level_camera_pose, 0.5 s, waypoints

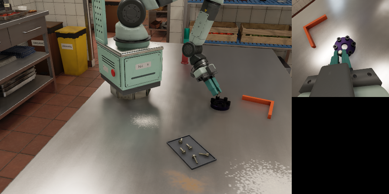R 312 509 1032, 44 70 -56, -79 0 -62, 13. Camera 1318, 0 46 89, 100 0 0
R578627508544570444421500438013

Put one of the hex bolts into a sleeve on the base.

R578629508544570444421500438000
